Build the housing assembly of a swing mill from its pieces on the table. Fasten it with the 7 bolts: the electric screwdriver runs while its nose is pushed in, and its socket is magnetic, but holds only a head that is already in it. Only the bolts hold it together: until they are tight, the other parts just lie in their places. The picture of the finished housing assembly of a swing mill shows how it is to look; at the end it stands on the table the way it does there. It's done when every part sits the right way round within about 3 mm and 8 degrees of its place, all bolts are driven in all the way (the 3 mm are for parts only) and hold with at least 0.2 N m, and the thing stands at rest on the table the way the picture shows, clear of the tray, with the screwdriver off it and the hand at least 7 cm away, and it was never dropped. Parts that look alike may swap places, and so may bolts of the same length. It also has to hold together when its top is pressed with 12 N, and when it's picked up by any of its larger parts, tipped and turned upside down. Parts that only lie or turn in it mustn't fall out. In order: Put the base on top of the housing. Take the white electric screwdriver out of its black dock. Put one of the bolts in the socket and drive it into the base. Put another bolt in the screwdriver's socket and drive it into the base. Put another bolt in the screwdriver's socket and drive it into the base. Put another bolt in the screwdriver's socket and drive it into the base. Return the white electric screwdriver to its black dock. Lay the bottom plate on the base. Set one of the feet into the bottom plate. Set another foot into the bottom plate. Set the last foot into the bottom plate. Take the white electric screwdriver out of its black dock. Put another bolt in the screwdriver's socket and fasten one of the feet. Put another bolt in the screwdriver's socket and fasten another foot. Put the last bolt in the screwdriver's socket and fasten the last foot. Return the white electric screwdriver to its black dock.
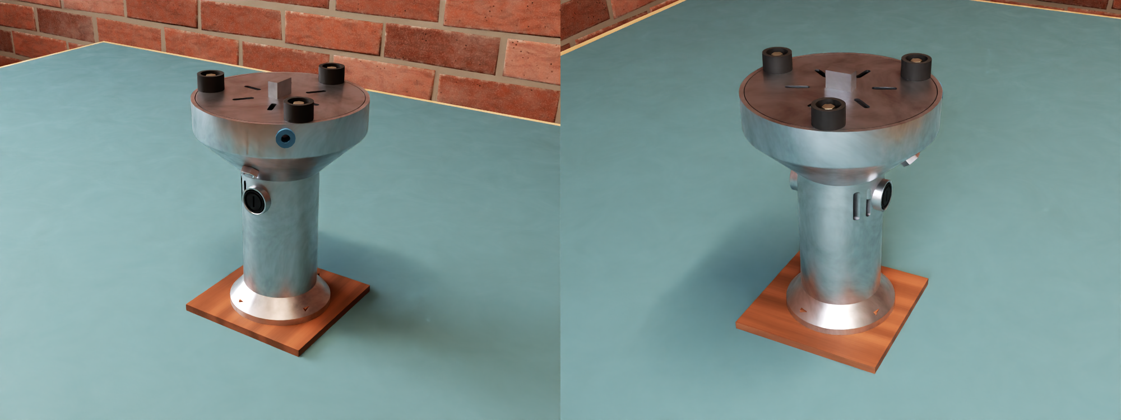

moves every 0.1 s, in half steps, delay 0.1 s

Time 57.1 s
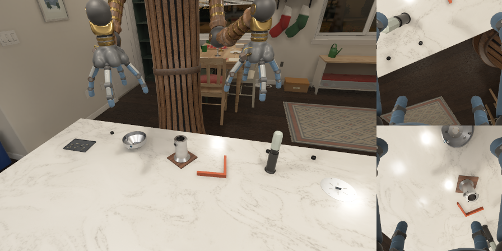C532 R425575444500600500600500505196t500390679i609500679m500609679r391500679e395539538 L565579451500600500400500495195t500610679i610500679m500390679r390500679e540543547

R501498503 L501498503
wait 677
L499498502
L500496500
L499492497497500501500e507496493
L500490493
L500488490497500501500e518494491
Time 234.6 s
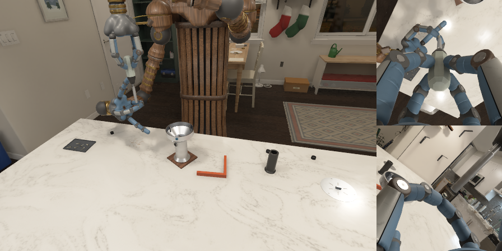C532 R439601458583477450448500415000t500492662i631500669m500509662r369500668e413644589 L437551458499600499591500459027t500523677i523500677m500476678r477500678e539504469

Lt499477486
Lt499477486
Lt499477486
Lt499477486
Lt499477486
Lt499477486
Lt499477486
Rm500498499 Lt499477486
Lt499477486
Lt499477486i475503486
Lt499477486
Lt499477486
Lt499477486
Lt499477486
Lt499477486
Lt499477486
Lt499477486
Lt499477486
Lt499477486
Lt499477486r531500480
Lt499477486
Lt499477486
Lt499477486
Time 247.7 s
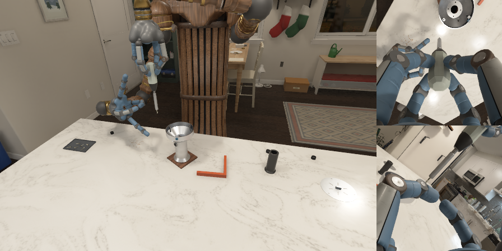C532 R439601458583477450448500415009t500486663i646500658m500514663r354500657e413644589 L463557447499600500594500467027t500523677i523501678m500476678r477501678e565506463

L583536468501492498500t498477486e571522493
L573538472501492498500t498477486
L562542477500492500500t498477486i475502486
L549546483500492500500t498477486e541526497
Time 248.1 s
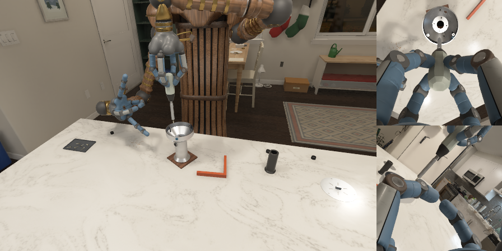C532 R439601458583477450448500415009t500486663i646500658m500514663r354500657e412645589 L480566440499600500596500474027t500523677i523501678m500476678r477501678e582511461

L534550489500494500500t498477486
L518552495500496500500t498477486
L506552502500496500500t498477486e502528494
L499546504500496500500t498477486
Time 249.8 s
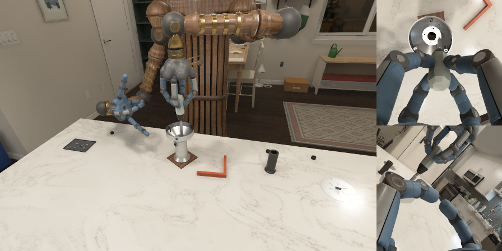C532 R439601458583477450448500415009t500486663i646500658m500514663r354500657e412645589 L488587437499600500598501480027t500523677i523501678m500476678r477501678e590521459

Lt498477486
Lt498477486
Lt498477486
Lt498477486
Lt498477486
Lt498477486
Lt498477486
Lt498477486
Lt498477486
Lt498477486
Lt498477486
Lt498477486
Lt498477486
Lt498477486
Lt498477486
Lt498477486
Lt498477486
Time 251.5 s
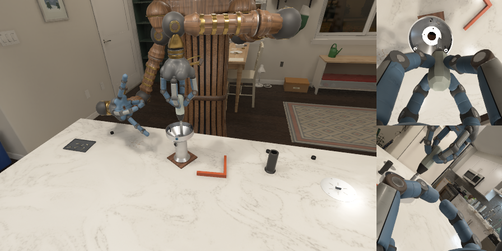C532 R439601458583477450448500415009t500486663i646500658m500514663r354500657e412645589 L488587437499600500598501480027t500523677i523501678m500476678r477501678e590521459

Lt498477486
Lt498477486
Lt498477486
Lt498477486
Lt498477486
Lt498477486
Lt498477486
Lt498477486
Lt498477486
Lt498477486
Lt498477486
Lt498477486
Lt498477486
Lt498477486
Lt498477486
Lt498477486
Lt498477486
Lt498477486
Lt498477486
L501500503t498477486
Lt498477486
L501500503t498477486
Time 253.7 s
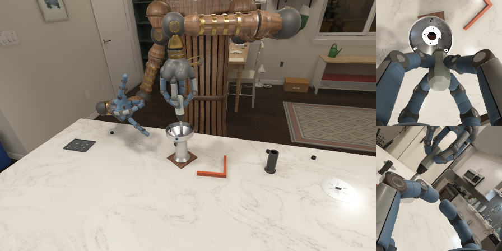C532 R439601458583477450448500415009t500486663i646500658m500514663r354500657e412645589 L487587437499600500598501480027t500523677i523501678m500476678r477501678e590522459

Lt498477486
Lt498477486
L502496501t498477486
Lt498477486
Lt498477486
Lt498477486
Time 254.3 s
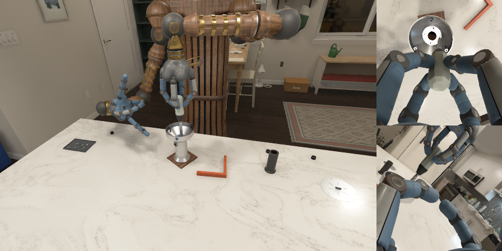C532 R439601458583477450448500415009t500486663i646500658m500514663r354500657e412645589 L487588437499600500598501480027t500523677i523501678m500476678r477501678e589522459

Lt498477486
Lt498477486
Lt498477486
Lt498477486i475502485
Lt498477486
Lt498477486
Lt498477486
Lt498477486
Lt498477486
Lt498477486
Lt498477486
Lt498477486
Lt498477486
Lt498477486
Lt498477486
Lt498477486
Lt498477486
Lt498477486
Lt498477486
Lt498477486
Lt498477486
Lt498477486
Lt498477486
Lt498477486
Lt498477486i475501485
Lt498477486
Lt498477486
Lt498477486
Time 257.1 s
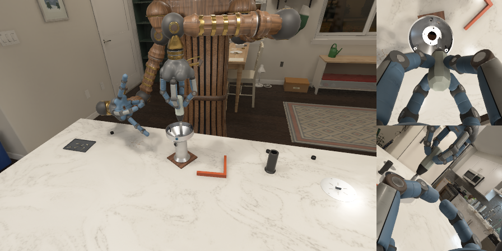C532 R439601458583477450448500415009t500486663i646500658m500514663r354500657e412645589 L487587437499600500598501480027t500523677i523500678m500476678r477501678e589522459

Lt498477486
Lt498477486
Lt498477486
Lt498477486
Lt498477486
Lt498477486
Lt498477486
Lt498477486
Lt498477486
Lt498477486
Lt498477486
Lt498477486
Lt498477486
Lt498477486
Lt498477486
Lt498477486
Lt498477486
Lt498477486
Lt498477486
Lt498477486
Lt498477486
Lt498477486
Lt498477486
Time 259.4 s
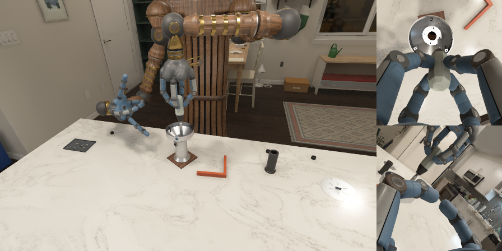C532 R439601458583477450448500415009t500486663i646500658m500514663r354500657e412645589 L487587437499600500598501480027t500523677i523500678m500476678r477501678e589522459

Lt498477486
Lt498477486
Lt498477486i475502486
Lt498477486
Lt498477486
Lt498477486
Lt498477486
Lt498477486
Lt498477486
Lt498477486
Lt498477486
Lt498477486
Lt498477486
Lt498477486
Lt498477486
Lt498477486
Lt498477486
Lt498477486
Lt498477486
Lt498477486
Lt498477486
Lt498477486
Lt498477486i475502485
Lt498477486
Lt498477486
Lt498477486
Lt498477486
Lt498477486
Lt498477486
Lt498477486
Lt498477486
Lt498477486
Lt498477486
Lt498477486
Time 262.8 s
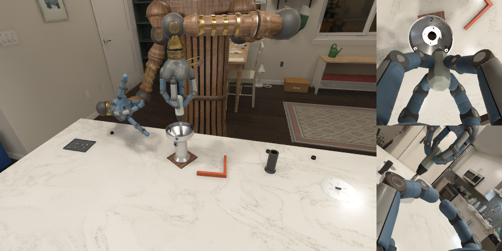C532 R439601458583477450448500415009t500486663i646500658m500514663r354500657e412645589 L487587437499600500598501480027t500523677i523500678m500476678r477500678e589522459

Lt498477486
Lt498477486
Lt498477486
Lt498477486
Lt498477486
Lt498477486
Lt498477486
Lt498477486
Lt498477486
Lt498477486
Lt498477486
Lt498477486
Lt498477486r532499479
Lt498477486
Lt498477486
Lt498477486
Lt498477486
Lt498477486
Lt498477486
Lt498477486
Lt498477486
Lt498477486
Lt498477486
Lt498477486m496531480
Lt498477486r532500480
Lt498477486
Lt498477486
Lt498477486
Lt498477486
Lt498477486
Lt498477486
Lt498477486
Lt498477486
Lt498477486
Lt498477486
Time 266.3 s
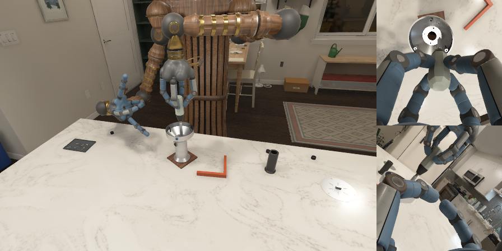C532 R439601458583477450448500415009t500486663i646500658m500514663r354500657e412645589 L487587437499600500598501480027t500523677i523500678m500476678r477501678e589522459

Lt498477486
Lt498477486
Lt498477486
Lt498477486
Lt498477486
Lt498477486
Lt498477486
Lt498477486
Lt498477486
Lt498477486
Lt498477486
Lt498477486
Lt498477486
Lt498477486
Lt498477486
Lt498477486
Lt498477486
Lt498477486
Lt498477486
Lt498477486
Lt498477486
Lt498477486
Lt498477486
Lt498477486
Lt498477486
Lt498477486
L503500502t498477486
L504504505t498477486
L502506504t498477486
L502502501t498477486r531500480
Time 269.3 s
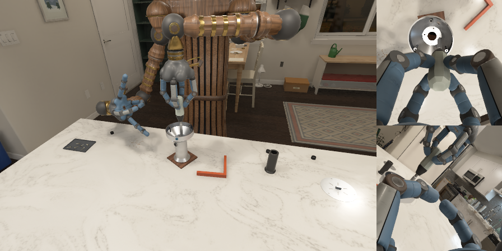C532 R439601458583477450448500415009t500486663i646500658m500514663r354500657e412645589 L487588437499600500598501480027t500523677i523500678m500476678r477501678e589522459

Lt498477486
L503496502t498477486
Lt498477486
Lt498477486
Lt498477486
Lt498477486
Lt498477486
Lt498477486
Lt498477486
Lt498477486
Lt498477486
Lt498477486
Lt498477486
Lt498477486
Lt498477486m497531479
Lt498477486
Lt498477486
Lt498477486
Lt498477486
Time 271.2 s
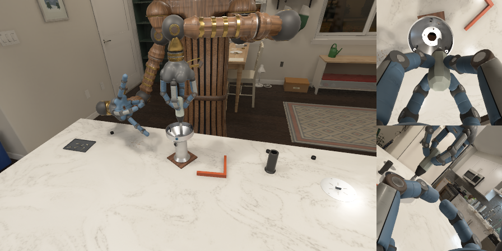C532 R439601458583477450448500415009t500486663i646500658m500514663r354500657e412645589 L487589437499600500598501480027t500523677i523500678m500476678r477501678e589523459

Lt498477486
Lt498477486m497531480
Lt498477486
Lt498477486
Lt498477486
Lt498477486
Lt498477486
Lt498477486
Lt498477486
Lt498477486
Lt498477486r532499479
Lt498477486
Lt498477486
Lt498477486
Lt498477486
Lt498477486
Lt498477486
Lt498477486
Lt498477486
Lt498477486
Lt498477486
Lt498477486
Lt498477486
Lt498477486
Lt498477486
L503500502t498477486
L503506502t498477486
L502510501t498477486r531500480
L502510501t498477486
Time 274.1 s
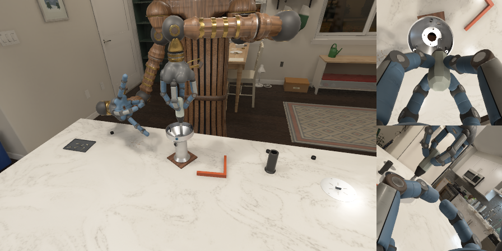C532 R439601458583477450448500415009t500486663i646500658m500514663r354500657e412645589 L487590437499600500598501480027t500523677i523500678m500476678r477500678e590523459

L503510502t498478486
L503512502t498478486
Lt498478487r530500481
Lt498478487
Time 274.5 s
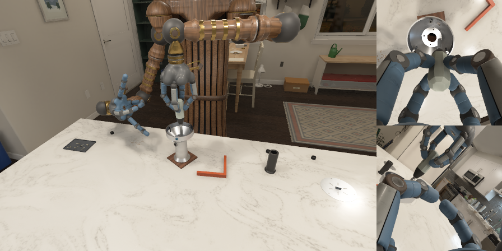C532 R439601458583477450448500415009t500486663i646500658m500514663r354500657e412645589 L487592437499600500598501480027t500523677i523500677m500476677r477500677e590525459

Lt498478486
Lt498478487
L503506502t498478486e492572490
Re494494498 L503510502t498478486
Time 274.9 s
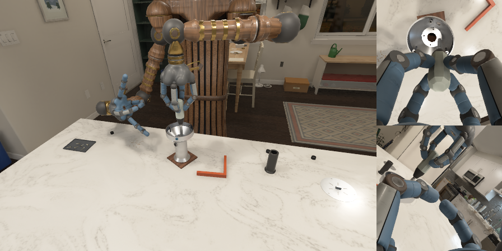C532 R439601458583477450448500415009t500486663i646500658m500514663r354500657e412645589 L487592437499600500598501480027t500523677i523500677m500476677r477501677e589525459

Lt498478486
L503510502t498478487
Lt500479488i470500481m500531481
hold
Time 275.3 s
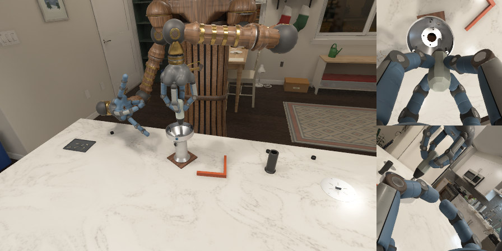C532 R439601458583477450448500414009t500486663i646500658m500514663r354500657e412644589 L487592437499600500598501480027t500523677i523500677m500476677r477501677e589534458

L503512502
R494498505
R480498511 L504514501
R464498521
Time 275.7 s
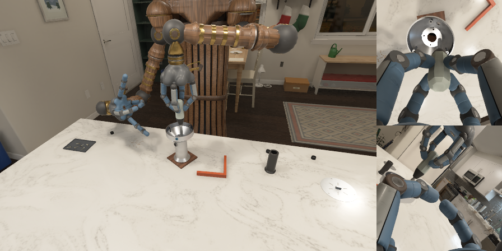C532 R439601458583477450448500415009t500486663i646500658m500514663r354500657e412644589 L487592437499600500598501480027t500523677i523500677m500476677r477501677e589534458

R450498531502498501500
R437496534509498504500e456480521
R431496530520498506500
R437496524528496509500 L503514502
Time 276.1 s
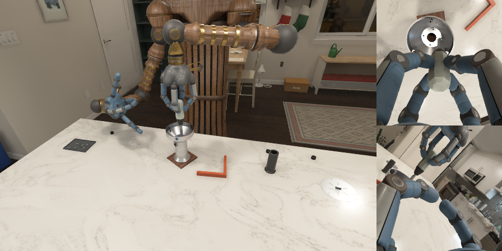C532 R428601464584479449448502414009t500486663i646500658m500514663r354500657e407642593 L487592437499600500598501480027t500523677i523500677m500476677r477501677e589534458

R449494514531496512500e415448517
R457496506533498513500
R461500504535500512500
R461500504535502512500
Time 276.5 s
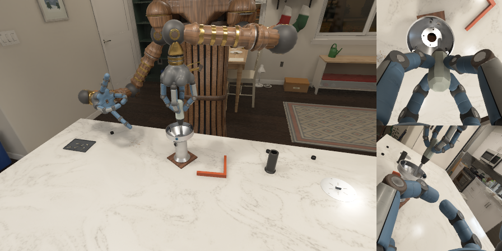C532 R415601467586497448449518416009t500486663i646500658m500514663r354500657e391632597 L487593437499600500598501480027t500523677i523500677m500476677r477501677e589534458

R459498503533502513500e428434509 L503514502
R458498505533504513500
R458500508535506512500
R459500506535506512500
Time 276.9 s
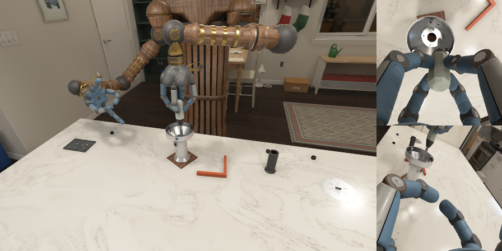C532 R407602468584516449447532422009t500486663i646500658m500514663r354500657e376618600 L487593437499600500598501480027t500523677i523500677m500476677r477501677e589534458

R461500504533506513500 L506514502
R460502502533508513500
R460506502531510514500e451428497
R460508502531510514500 L503514502
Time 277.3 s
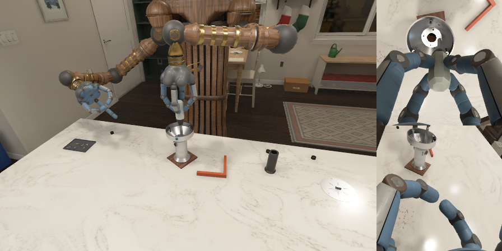C532 R396603469579539452439548437009t500486663i646500658m500514663r354500657e364604600 L487593437499600500598501480027t500523677i523500677m500476677r477501677e589535458

R461508504531512514500
R461508504531514514500 Lm499531481
R461510504531514514500
R461510504530514516500 L504514501
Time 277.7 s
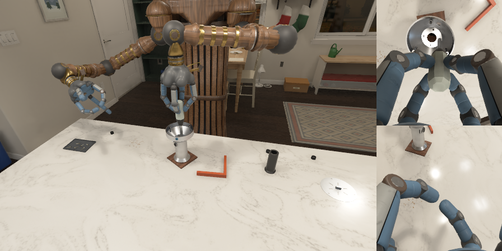C532 R386606470570557457429554455009t500486663i646500658m500514663r354500657e356590599 L487593437499600500598501480027t500523677i523500677m500476677r477501677e589535458

R461512504529516518500
R461514504527518517500e477436487 L503514502r530499481
R462518505527518517500
R462520503527518517500
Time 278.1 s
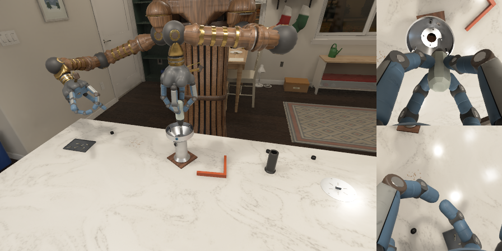C532 R377610471558573465419553477009t500486663i646500658m500514663r354500657e350576597 L487593437499600500598501480027t500523677i523500677m500476677r477501677e589535458

R463522501526518518500
R463522501525518520500 L504514501
R462522503525520520500
R463522504522522520500e489452473
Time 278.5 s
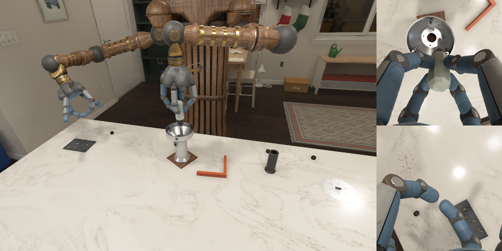C532 R367616471544586474411545499009t500486663i646500658m500514663r354500657e347565593 L487593437499600500598501480027t500523677i523500677m500476677r477501677e589535458

R464524507522522520500 L503514502e496504499
R462526505521522522500 L503514502m504531481
R463530501521522522500 Lr533495480
R463534501518522523500 Li473502482m504530481
